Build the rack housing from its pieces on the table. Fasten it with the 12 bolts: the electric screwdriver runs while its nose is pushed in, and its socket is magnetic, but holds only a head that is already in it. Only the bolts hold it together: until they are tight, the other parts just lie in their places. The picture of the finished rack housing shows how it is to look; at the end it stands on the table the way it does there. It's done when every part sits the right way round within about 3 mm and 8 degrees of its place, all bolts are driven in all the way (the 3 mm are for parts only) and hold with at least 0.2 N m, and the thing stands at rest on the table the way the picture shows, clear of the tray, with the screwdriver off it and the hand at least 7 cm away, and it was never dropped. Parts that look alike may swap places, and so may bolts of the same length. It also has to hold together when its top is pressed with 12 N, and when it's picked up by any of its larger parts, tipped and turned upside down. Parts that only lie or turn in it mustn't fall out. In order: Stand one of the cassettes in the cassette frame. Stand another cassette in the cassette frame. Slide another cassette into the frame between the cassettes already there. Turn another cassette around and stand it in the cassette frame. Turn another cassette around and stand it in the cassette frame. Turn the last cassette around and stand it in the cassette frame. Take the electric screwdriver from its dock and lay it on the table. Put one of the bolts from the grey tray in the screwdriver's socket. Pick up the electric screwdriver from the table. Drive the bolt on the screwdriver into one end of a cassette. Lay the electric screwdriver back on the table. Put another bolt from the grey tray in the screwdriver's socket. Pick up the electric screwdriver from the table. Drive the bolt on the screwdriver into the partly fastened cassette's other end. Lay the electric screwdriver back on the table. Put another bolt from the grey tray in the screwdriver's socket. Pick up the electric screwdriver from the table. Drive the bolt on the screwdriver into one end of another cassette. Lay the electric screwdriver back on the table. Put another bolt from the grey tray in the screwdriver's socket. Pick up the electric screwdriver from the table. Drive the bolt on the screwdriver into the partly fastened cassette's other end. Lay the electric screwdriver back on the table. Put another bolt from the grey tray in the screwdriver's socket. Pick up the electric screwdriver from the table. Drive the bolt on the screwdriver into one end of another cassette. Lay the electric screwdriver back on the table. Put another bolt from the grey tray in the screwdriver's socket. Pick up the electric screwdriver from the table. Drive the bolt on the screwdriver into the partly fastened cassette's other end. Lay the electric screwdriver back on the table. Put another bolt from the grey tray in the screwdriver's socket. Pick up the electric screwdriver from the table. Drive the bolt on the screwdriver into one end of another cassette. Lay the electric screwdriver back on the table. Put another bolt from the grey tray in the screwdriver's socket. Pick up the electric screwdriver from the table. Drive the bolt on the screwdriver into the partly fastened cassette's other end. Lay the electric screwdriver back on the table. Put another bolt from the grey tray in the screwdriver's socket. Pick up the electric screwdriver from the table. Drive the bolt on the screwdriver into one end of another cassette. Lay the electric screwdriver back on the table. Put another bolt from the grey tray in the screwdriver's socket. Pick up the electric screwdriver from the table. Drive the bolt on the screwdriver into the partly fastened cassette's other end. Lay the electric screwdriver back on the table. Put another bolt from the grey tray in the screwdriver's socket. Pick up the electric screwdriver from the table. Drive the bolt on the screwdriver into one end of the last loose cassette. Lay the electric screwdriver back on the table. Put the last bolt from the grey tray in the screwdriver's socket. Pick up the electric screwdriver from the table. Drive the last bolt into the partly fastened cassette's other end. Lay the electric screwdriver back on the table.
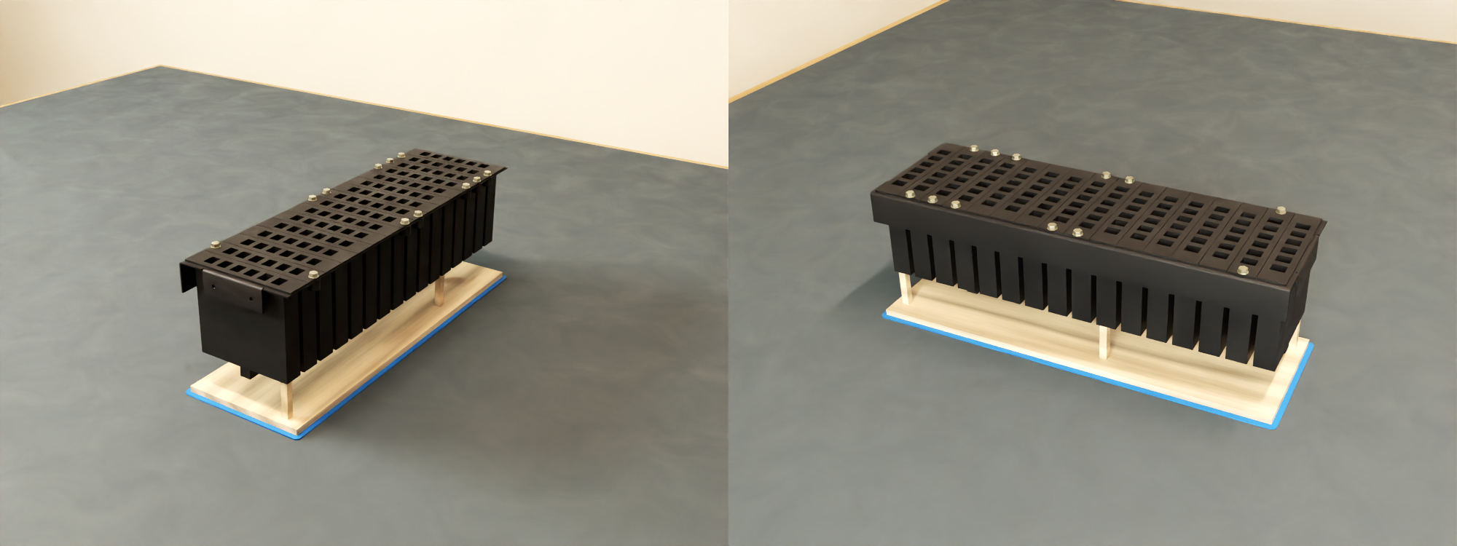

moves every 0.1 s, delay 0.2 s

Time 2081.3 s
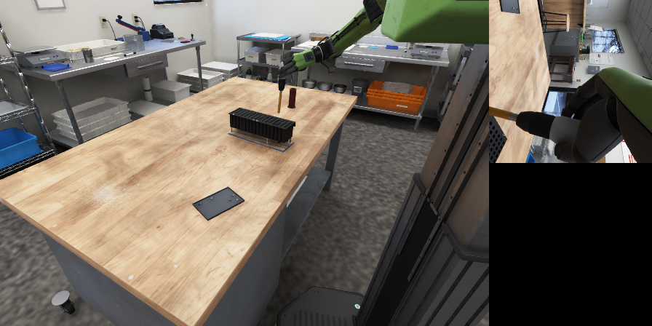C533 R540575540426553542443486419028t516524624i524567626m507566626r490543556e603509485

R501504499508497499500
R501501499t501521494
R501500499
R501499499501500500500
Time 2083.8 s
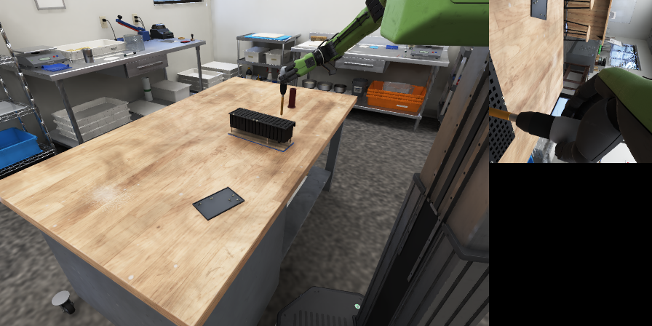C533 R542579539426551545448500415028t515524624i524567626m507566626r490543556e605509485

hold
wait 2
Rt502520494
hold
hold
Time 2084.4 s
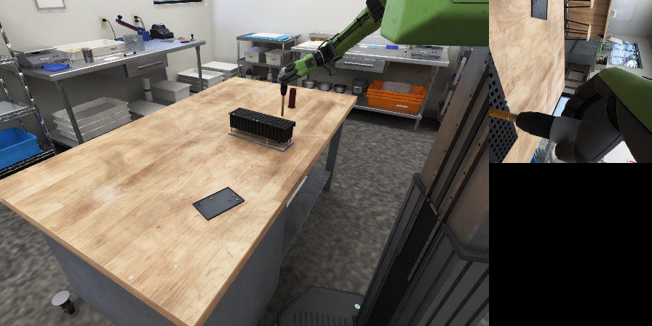C533 R542580539427552545447499415028t515524624i524567626m507566626r490543556e605509485

hold
hold
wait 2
R499500498
R497500497
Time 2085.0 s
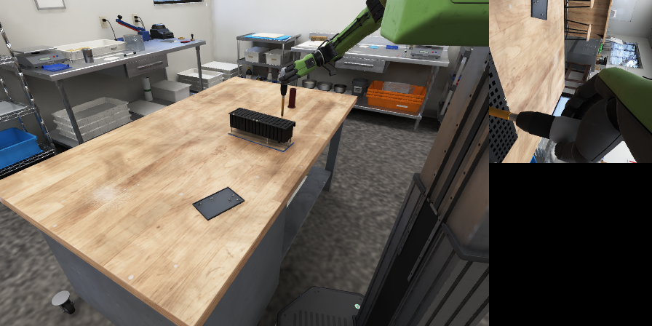C533 R542580539427552545447499415028t515524624i524567626m507566626r490543556e605509485

R497500497
hold
hold
hold
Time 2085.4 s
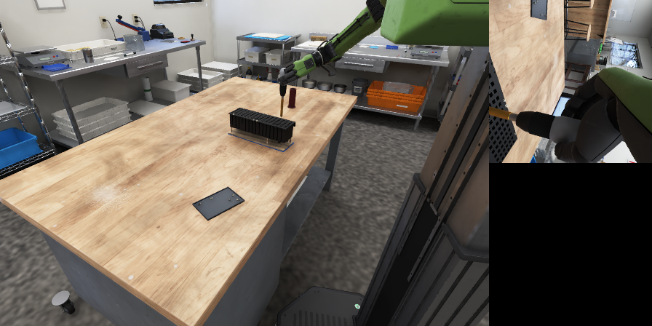C533 R541580538427552545447499415028t515524624i524567626m507566626r490543556e606509485

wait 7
R501499500
R501499501
R500500500500501500500
R500502500500502500500
R500502499
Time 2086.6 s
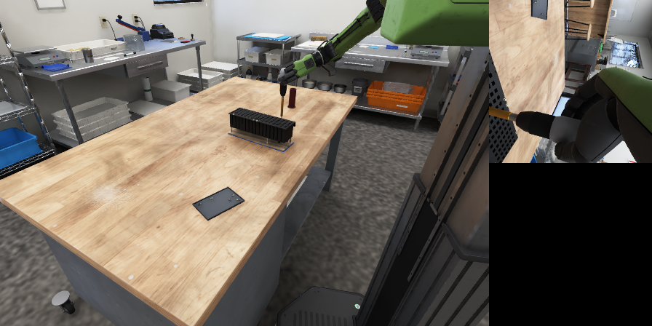C533 R541580538427552545447499415028t515524624i524567626m507566626r490543556e605509485

Rt501520495
hold
R500499500
hold
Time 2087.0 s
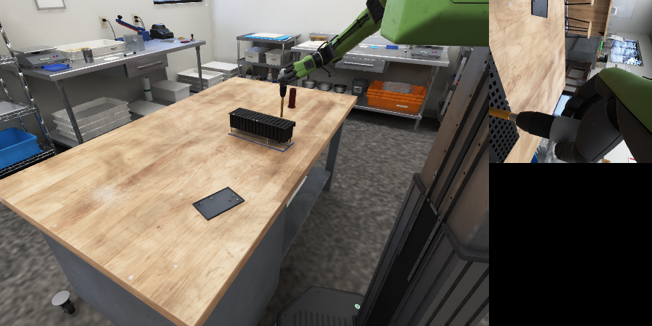C533 R541581538428552546446499416028t515524624i524567626m507566626r490543556e606510485

hold
hold
hold
Ri498490497
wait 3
Rt501521494i499489497
R501500499500501501500t502532489i498484495m499486494
R502501499t503535486i497482494m499485493
R502501499500501501500t503536486i497481494m499483493
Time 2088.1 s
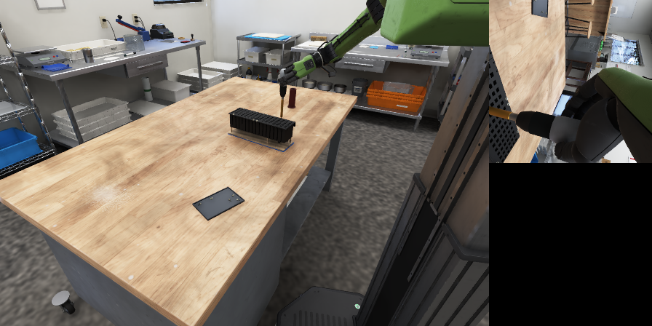C533 R541581539428552546445499416028t515524624i524567626m507566626r490543556e606510485

R501501500500501501500
hold
R500501499500501500500
R500502499
